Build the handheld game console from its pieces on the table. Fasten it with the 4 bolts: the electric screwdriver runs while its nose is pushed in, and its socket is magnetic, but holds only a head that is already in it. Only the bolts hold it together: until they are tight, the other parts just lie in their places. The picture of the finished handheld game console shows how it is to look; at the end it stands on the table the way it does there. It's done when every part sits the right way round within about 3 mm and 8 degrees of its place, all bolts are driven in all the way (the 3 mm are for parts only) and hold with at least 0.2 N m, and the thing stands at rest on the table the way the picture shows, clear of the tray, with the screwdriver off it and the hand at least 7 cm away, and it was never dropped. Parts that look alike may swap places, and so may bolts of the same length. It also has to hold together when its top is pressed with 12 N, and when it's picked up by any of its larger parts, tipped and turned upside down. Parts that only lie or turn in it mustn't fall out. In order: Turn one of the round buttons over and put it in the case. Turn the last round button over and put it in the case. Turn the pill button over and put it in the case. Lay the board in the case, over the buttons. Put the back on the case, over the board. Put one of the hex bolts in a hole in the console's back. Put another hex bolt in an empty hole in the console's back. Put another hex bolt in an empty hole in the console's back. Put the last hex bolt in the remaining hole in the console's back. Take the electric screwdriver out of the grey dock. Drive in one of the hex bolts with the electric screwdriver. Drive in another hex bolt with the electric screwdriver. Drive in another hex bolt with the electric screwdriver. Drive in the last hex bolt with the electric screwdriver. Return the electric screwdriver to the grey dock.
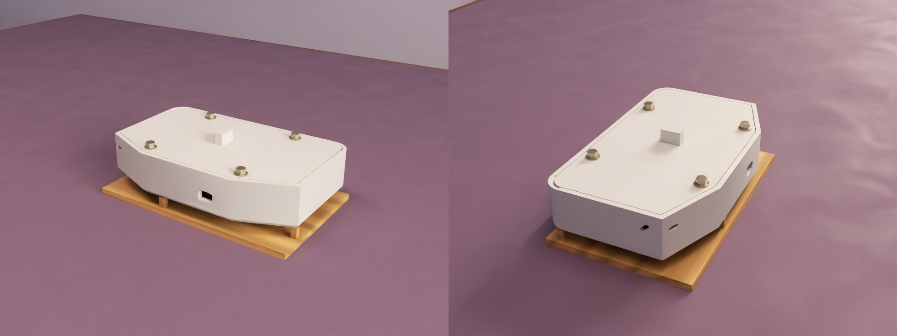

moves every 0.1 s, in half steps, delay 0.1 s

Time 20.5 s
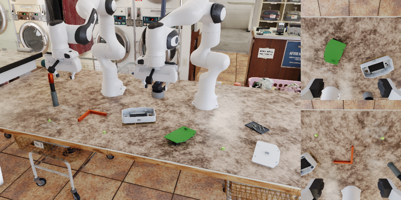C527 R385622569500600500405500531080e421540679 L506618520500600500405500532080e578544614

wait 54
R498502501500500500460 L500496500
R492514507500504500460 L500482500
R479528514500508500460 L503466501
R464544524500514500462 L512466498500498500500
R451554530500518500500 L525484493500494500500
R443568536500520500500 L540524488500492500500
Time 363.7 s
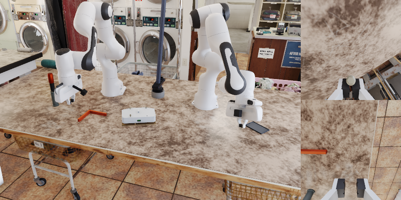C527 R391656560500600500466500406017e416547661 L615676525489592462541470414004e582546606

L413478472497564491500
L416486479495560493500
L416490486495560493500
L412490491494562494500
L407488495490564495500
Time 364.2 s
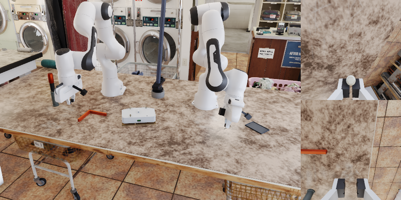C527 R391656560500600500466500406017e416547661 L592672519476592470483466408004e582545610

L406488500488566496500
L404488505488566496500
L401490508486566497500
L401490514485566499500
L403488520483564500500
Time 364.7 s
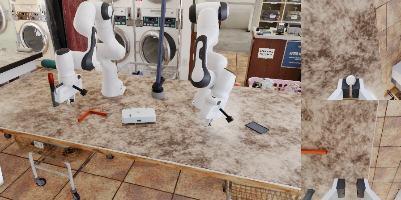C527 R391656560500600500466500406017e416547661 L566669520464591478432458440004e581544613

L409488524482562502500
L413492529482558502500
L417494536480556503500
L414494544478558504500
L415494548474560505500
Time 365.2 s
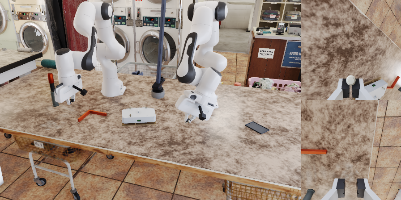C527 R391656560500600500466500406017e416547661 L545667527454587485413452487004e580543615

L420494550473562508500
L424494555473562508500
L426496561471560508500
L428498566467558510500
L432500571466558512500
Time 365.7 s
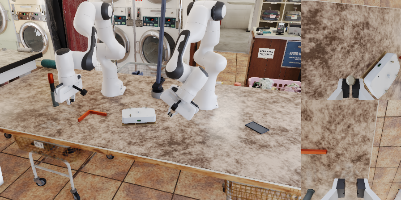C527 R391656560500600500466500406017e416547661 L522665543441580493430453553004e579542620

L440502577466558512500
L446504579464556513500
L448502580462554514500
L447502583460552514500
L448502580463550515500
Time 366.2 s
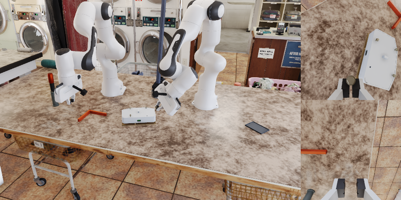C527 R391656560500600500466500406017e416547661 L506666564430572501474473593004e579541624

L454506574465544515500
L466518559472534512500
L477536542480524509500
L485548524488516507500e447518494
L493556511
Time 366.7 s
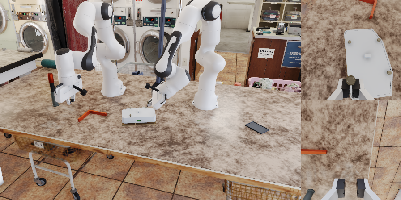C527 R391656560500600500466500406017e416547661 L497670579424565506506498600004e575542625

L499552503498502501500
L502540499
L502524499
hold
hold
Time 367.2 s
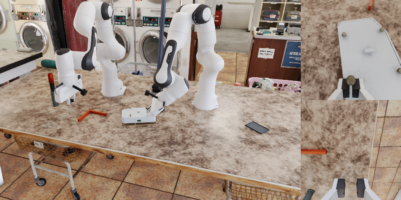C527 R391656560500600500466500406017e416547661 L496682580424564507509500600004e562547623

hold
hold
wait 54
L500506500
L500514500502500499500
L500518500
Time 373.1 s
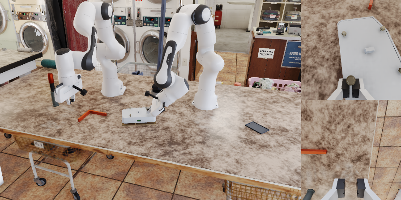C527 R391656560500600500466500406017e416547661 L496682580424564507509500600004e562547622

L500516500503500501500
L501510502
L501506502
L503502501
hold
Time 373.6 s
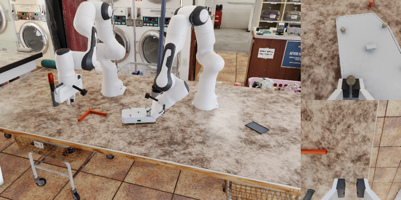C527 R391656560500600500466500406017e416547661 L496685581423564508509499600004e559549621

L503504501
hold
L501502502
L499500503
hold
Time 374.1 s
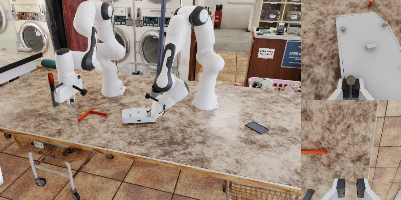C527 R391656560500600500466500406017e416547661 L496686581423564508509499600004e559549621

L496500501
hold
L498500501
L499500498
hold
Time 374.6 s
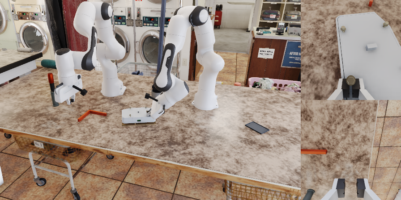C527 R391656560500600500466500406017e416547661 L496686581424564508509499600004e559550621

L502500499
hold
L504500501
hold
L501502502
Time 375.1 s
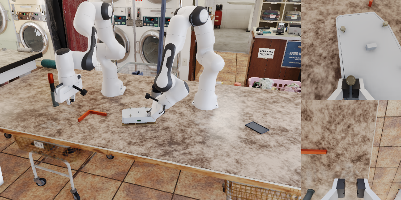C527 R391656560500600500466500406017e416547661 L496686581423564508509499600004e559549621

hold
L498502501
hold
hold
L500500500
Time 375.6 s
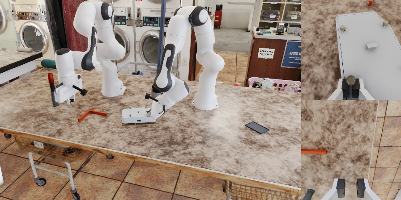C527 R391656560500600500466500406017e416547661 L496686581424564508509499600004e558550621

hold
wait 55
L500504500
L500504500500500500514
L500502500500500500508
L500500500
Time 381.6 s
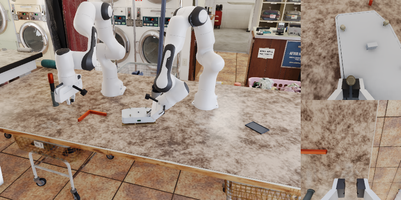C527 R391656560500600500466500406017e416547661 L496687581424564508509499600009e558550621

hold
R496498506500500500540 L504496501
R488494519500502500540 L513488500
R476486534500506500540 L518474498
R466480553500510500527 L520460497
